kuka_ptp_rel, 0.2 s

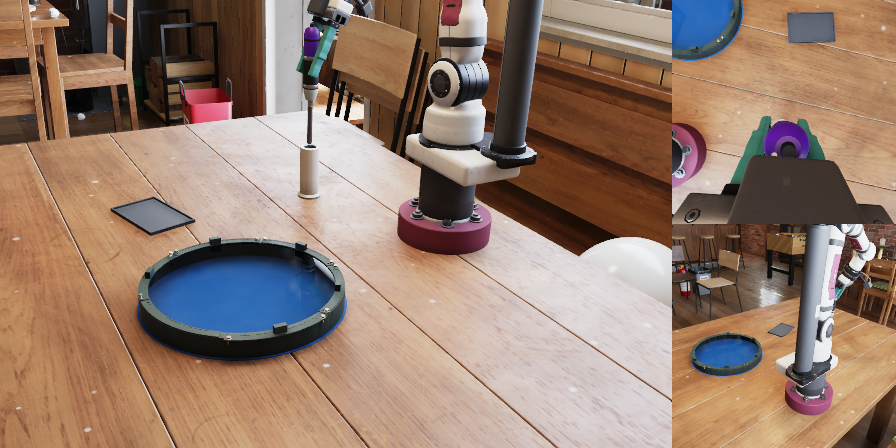R joints 81 0 118 6 76 -122, 148 -274 264, 41 6 -91, 14 -99 0, 30. Camera 787 1018 585, -44 -80 -41, -88 47 3

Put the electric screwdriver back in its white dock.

PTP_REL {A1 0.10, A2 3.70, A3 4.64, A4 5.24, A5 -9.15, A6 -1.24}
GRIP(0.0)
